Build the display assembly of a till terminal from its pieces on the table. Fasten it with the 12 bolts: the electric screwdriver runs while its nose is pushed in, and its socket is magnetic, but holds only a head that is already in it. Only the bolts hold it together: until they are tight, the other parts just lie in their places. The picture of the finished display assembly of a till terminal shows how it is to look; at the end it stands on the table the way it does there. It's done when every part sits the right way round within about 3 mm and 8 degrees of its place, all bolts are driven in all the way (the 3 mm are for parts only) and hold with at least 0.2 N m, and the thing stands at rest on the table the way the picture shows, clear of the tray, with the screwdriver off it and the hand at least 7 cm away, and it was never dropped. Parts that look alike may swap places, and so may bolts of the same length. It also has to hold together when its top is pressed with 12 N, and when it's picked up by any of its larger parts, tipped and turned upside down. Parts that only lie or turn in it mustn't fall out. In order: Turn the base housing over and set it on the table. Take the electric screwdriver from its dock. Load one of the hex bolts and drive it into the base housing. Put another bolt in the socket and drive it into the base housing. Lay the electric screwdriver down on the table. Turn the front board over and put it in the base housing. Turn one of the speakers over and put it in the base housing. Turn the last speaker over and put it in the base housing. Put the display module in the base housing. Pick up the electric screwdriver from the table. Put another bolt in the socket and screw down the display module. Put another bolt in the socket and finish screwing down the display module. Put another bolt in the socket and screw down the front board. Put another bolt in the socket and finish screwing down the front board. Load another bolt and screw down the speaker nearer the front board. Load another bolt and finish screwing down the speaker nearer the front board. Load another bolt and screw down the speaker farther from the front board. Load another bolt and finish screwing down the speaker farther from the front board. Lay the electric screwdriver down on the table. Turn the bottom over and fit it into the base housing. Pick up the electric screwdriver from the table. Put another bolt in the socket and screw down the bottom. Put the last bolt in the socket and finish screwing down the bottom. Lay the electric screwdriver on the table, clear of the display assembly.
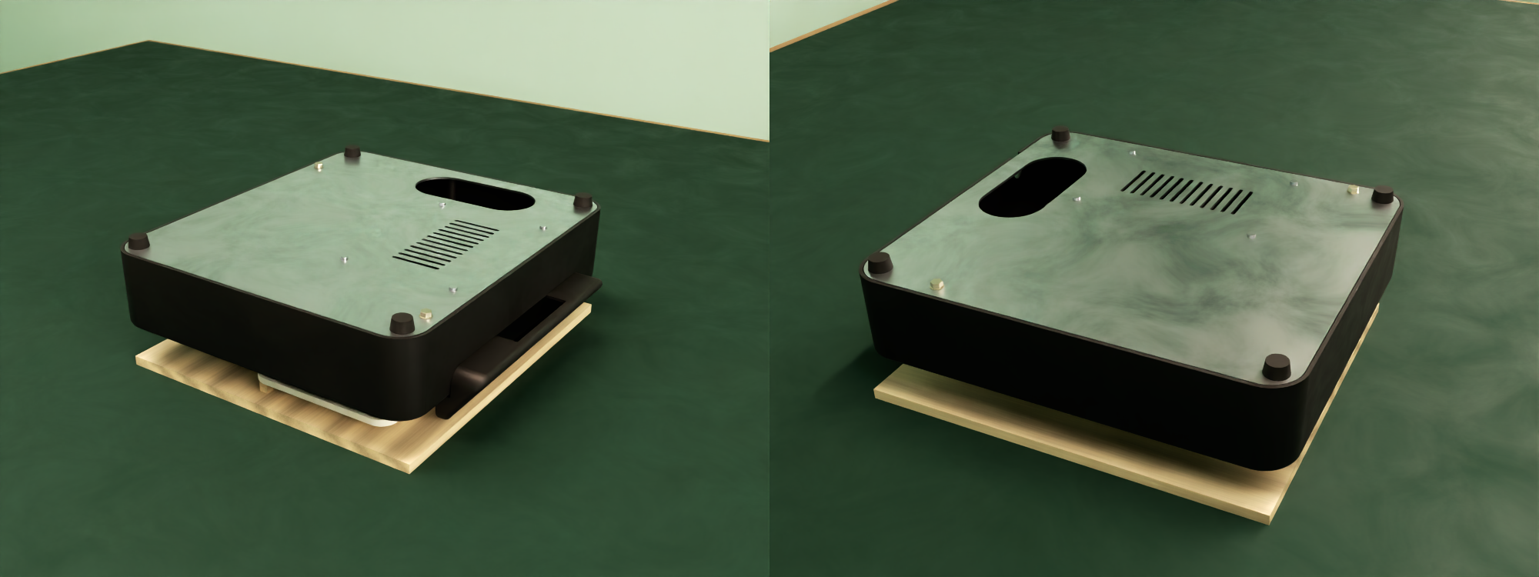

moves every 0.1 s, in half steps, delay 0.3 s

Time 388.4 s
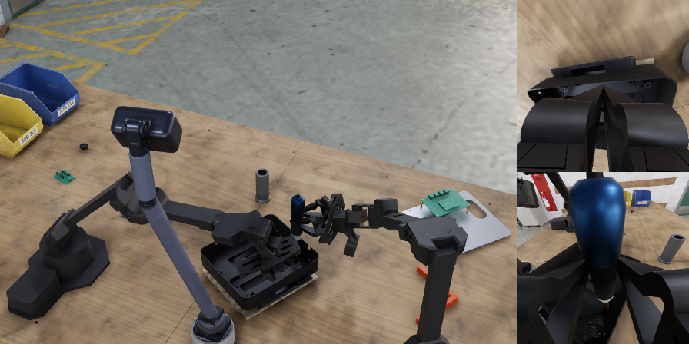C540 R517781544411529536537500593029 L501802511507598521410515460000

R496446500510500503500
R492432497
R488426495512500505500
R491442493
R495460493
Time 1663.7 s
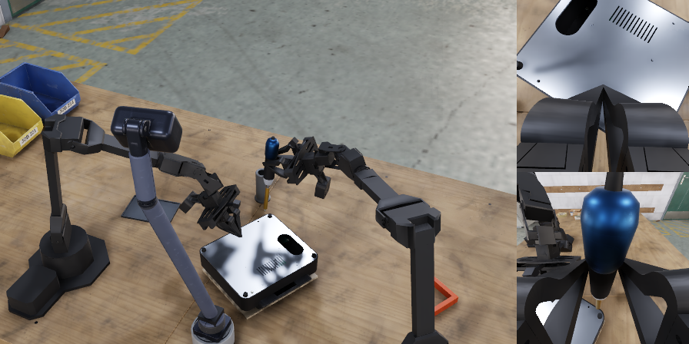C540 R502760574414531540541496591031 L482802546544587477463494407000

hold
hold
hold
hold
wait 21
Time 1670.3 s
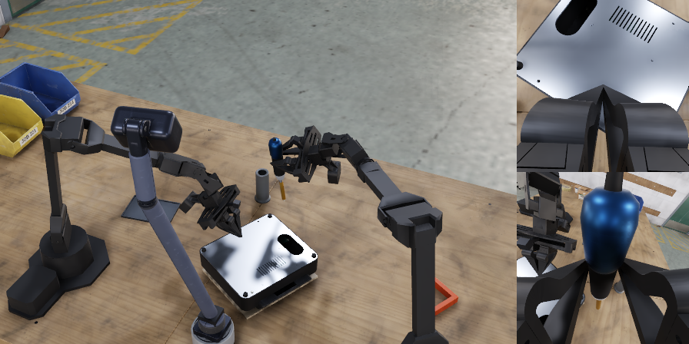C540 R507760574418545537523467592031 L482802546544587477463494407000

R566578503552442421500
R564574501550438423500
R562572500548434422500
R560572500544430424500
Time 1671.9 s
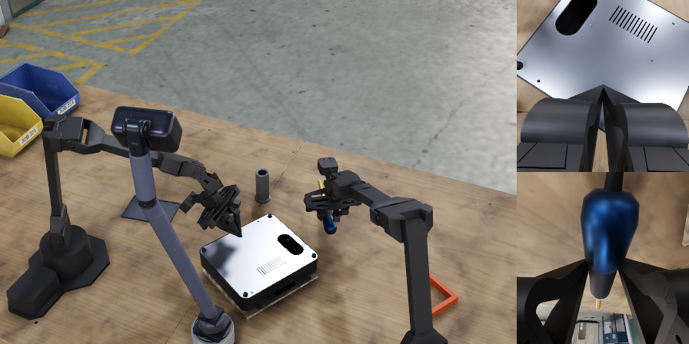C540 R542813573488593535402494480031 L482802546544587477463494407000

hold
hold
hold
hold
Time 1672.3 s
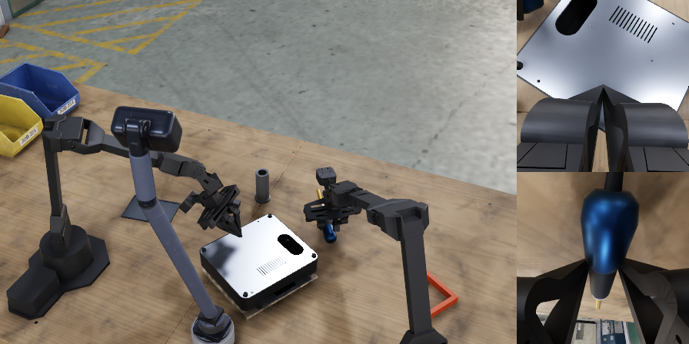C540 R542821574488593535402495480031 L482802546544587477463494407000

hold
hold
hold
hold
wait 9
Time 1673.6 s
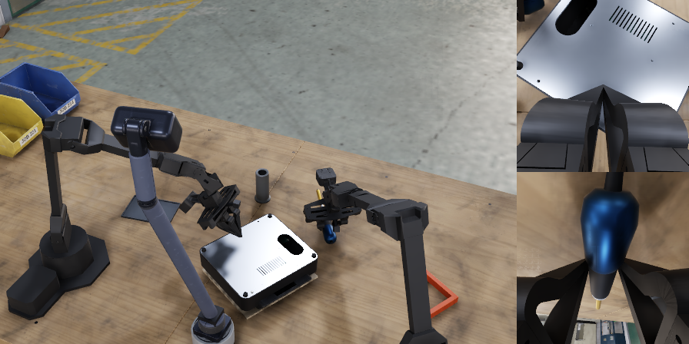C540 R542821574488593535402495479031 L482802546544587477463494407000

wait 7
R495492506506500501500
R495498506
R494504503
R494504503506500499500
R493502505
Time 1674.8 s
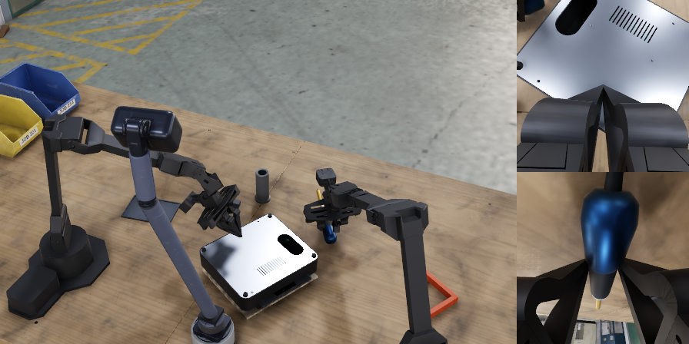C540 R542822574489593535402496480031 L482802546544587477463494407000

R493498507
R495494508
R495492506
R498492504
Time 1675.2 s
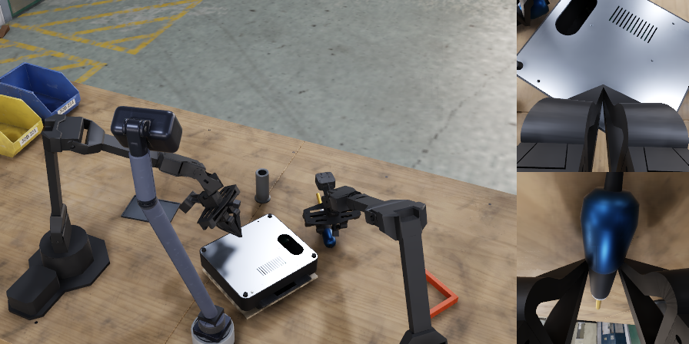C540 R542824573490593536402497480031 L482802546544587477463494407000

hold
R498492504
hold
hold
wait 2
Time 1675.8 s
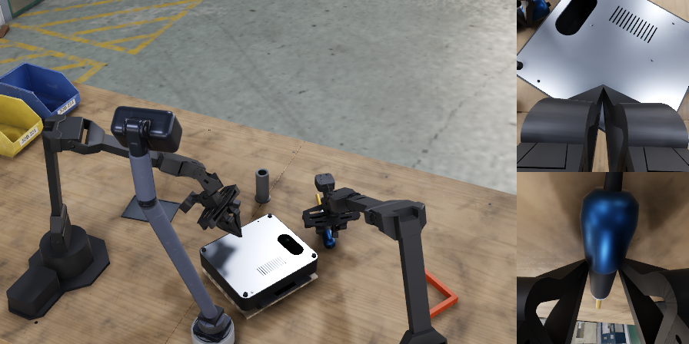C540 R541825573490593536402497480031 L482802546544587477463494407000

hold
hold
hold
hold
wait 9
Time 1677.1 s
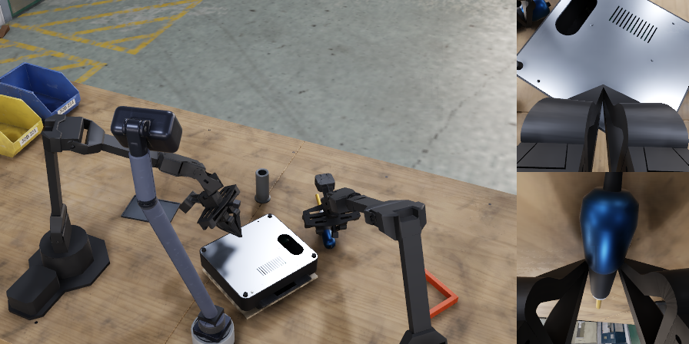C540 R541825573490593536402497480031 L482802546544587477463494407000

hold
R498490504
R500490504502500500500
R500488504504500500514
R500490504504500500513
hold
R499488506
R495472508
R493444511508500503500
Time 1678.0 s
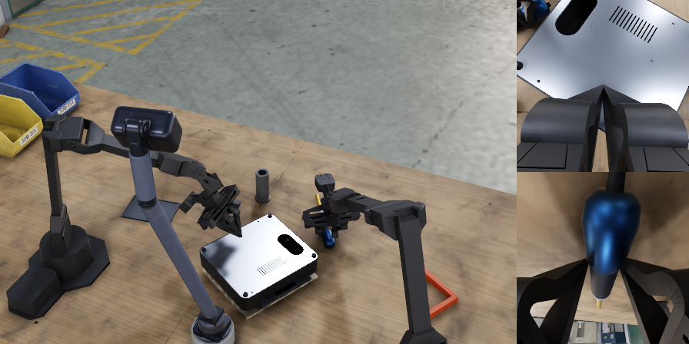C540 R542825573490593536402497480040 L482802546544587477463494407000

R493418513510500503500
R490396515512500505500
R488386515508506505505
R489388513502514502500
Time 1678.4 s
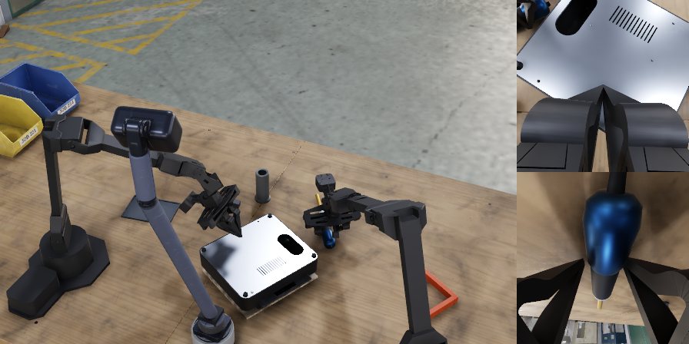C540 R542825573490593536402497481044 L482802546544587477463494407000

R491416511496518502500
R491458511494516499497
R495492512496512500500
R495512510
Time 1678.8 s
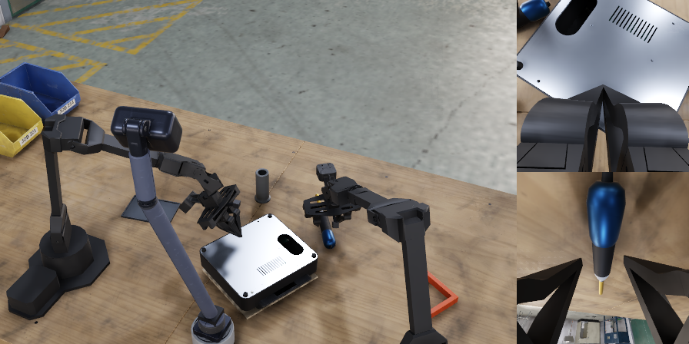C540 R542815573491593535401496484049 L482802546544587477463494407000

R495512510
hold
hold
hold
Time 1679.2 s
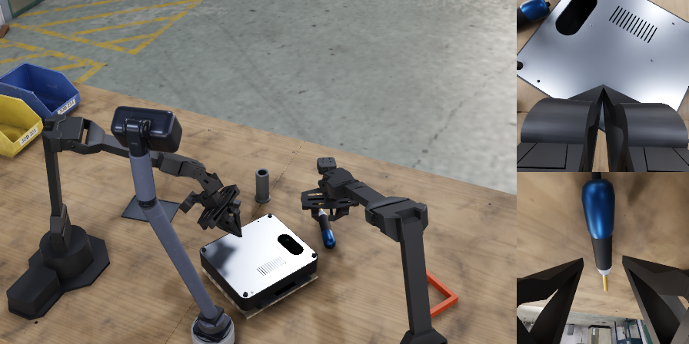C540 R541814574494595531400496493046 L482802546544587477463494407000

hold
hold
hold
hold
hold
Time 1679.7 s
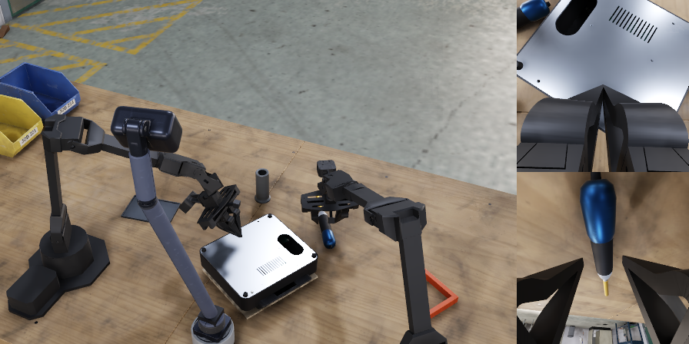C540 R541816574495595530400497493046 L482802546544587477463494407000

hold
hold
hold
hold
R495486510504500500500
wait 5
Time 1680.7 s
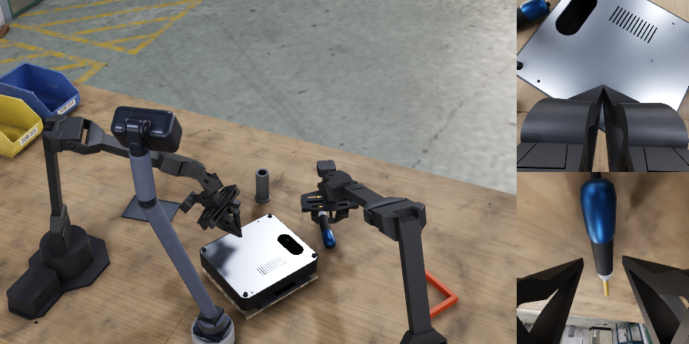C540 R541816574495595530400497493046 L482802546544587477463494407000

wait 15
R495498506
R499518506502498500500
R500536504
R502546502500498500500
R502538504
